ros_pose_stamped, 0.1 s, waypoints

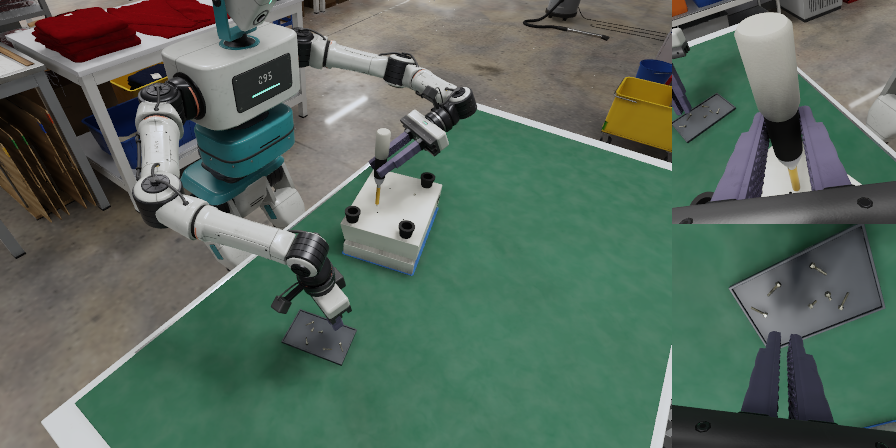R 602 -291 69, 6 21 -97, -95 32 1, 8. L 484 35 245, -39 -80 -46, -90 43 0, 29. Base. Camera 916 -694 840, -45 58 -68, 79 61 0
right_pose: {position: {x: 0.6016, y: -0.2911, z: 0.0687}, orientation: {x: -0.579, y: 0.808, z: 0.070, w: 0.088}}
right_gripper: {position: 0.0082}
left_pose: {position: {x: 0.4841, y: 0.0348, z: 0.2448}, orientation: {x: 0.455, y: -0.723, z: 0.276, w: 0.441}}
left_gripper: {position: 0.0293}
base: {forward: 0.0000, left: 0.0000, turn_left: 0.000}

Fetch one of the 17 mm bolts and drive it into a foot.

right_pose: {position: {x: 0.6146, y: -0.3173, z: 0.0540}, orientation: {x: -0.361, y: 0.932, z: 0.013, w: 0.016}}
right_gripper: {position: 0.0091}
left_pose: {position: {x: 0.4844, y: 0.0345, z: 0.2457}, orientation: {x: 0.458, y: -0.720, z: 0.279, w: 0.441}}
left_gripper: {position: 0.0000}
